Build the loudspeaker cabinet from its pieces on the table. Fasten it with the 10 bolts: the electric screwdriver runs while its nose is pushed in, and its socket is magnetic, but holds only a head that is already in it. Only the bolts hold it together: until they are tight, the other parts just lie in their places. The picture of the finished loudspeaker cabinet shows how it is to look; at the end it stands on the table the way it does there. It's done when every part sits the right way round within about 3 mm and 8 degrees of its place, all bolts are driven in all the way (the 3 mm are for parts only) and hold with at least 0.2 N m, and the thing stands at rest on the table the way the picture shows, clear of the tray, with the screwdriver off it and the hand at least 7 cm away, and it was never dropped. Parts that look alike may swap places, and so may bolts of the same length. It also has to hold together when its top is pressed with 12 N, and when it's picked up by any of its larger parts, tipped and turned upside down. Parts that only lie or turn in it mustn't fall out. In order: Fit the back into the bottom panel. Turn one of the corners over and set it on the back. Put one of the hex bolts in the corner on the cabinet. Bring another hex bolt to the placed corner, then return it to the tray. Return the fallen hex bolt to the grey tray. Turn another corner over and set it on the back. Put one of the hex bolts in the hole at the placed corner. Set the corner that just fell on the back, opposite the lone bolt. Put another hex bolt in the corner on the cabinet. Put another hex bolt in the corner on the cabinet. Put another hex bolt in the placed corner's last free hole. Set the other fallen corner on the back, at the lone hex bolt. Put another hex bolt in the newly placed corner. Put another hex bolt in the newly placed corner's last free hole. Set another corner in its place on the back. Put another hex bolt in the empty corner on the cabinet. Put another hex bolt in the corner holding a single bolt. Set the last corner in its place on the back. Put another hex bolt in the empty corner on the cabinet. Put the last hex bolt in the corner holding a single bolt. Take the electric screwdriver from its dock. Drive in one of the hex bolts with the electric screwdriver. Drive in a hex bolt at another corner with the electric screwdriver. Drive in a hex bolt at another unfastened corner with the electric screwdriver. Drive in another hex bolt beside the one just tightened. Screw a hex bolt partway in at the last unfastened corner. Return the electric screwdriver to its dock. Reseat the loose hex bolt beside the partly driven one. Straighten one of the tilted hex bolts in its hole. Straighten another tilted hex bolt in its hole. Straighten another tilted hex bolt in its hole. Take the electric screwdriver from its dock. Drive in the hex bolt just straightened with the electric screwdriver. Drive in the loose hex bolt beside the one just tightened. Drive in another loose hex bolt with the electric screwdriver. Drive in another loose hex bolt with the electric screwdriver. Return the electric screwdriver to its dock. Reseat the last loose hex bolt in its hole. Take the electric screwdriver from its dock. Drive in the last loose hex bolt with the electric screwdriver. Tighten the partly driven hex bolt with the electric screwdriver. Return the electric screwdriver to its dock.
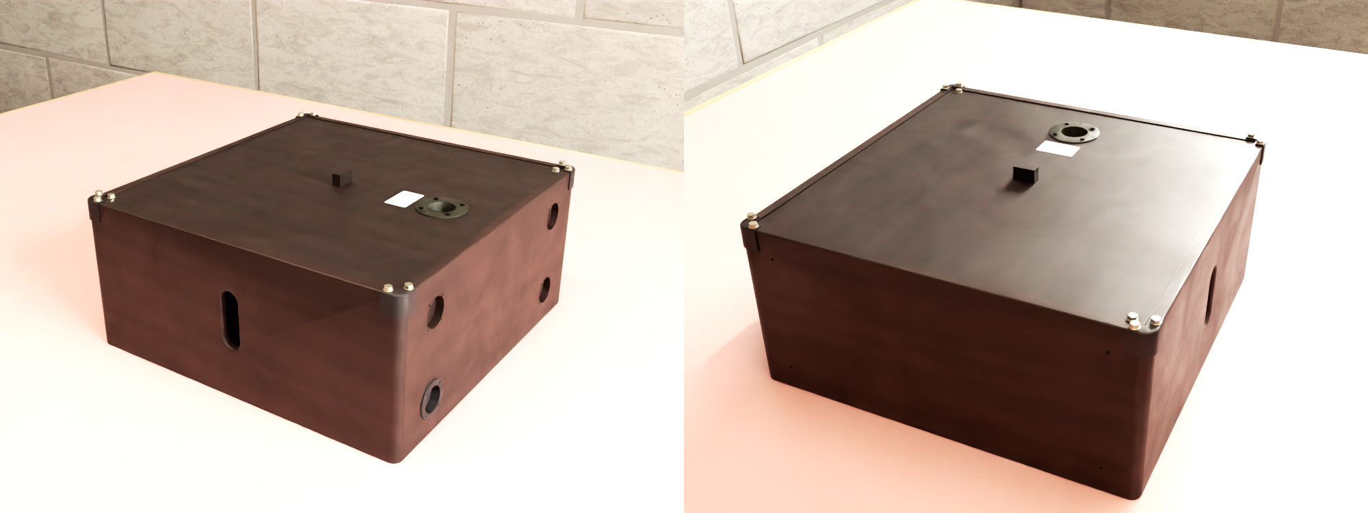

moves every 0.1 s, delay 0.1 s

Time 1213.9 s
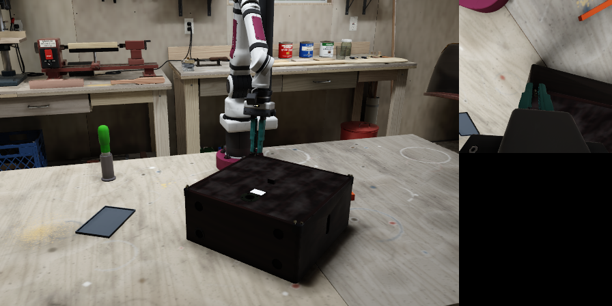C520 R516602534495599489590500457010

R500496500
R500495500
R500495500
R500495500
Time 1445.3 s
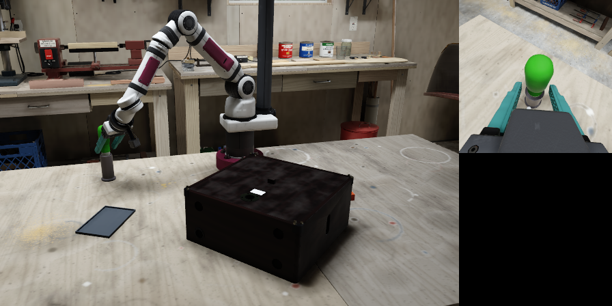C520 R395610566450571549570499571048

R512488488
R509492491
R506495494
R503498497
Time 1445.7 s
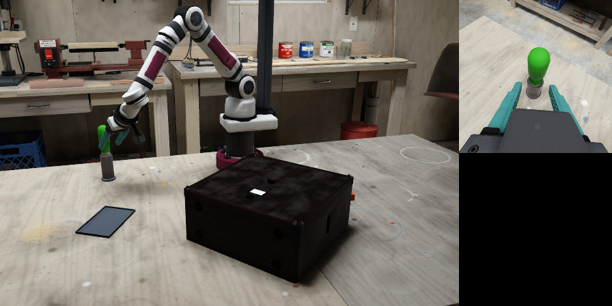C520 R400606561450571549570500571048

hold
hold
hold
hold
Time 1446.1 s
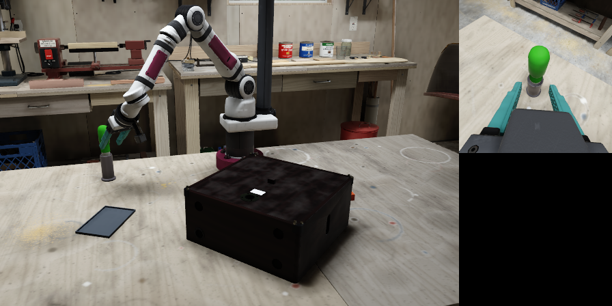C520 R400605560450571550570499571048

hold
hold
hold
hold
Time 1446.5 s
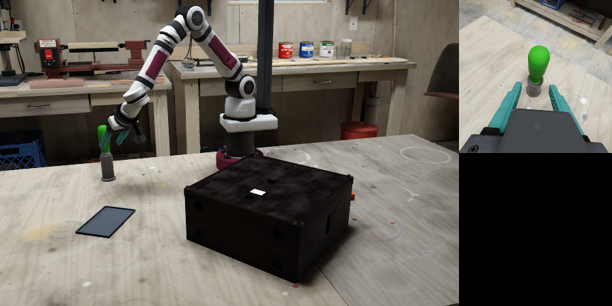C520 R400605560450571550570499571048

hold
hold
hold
hold
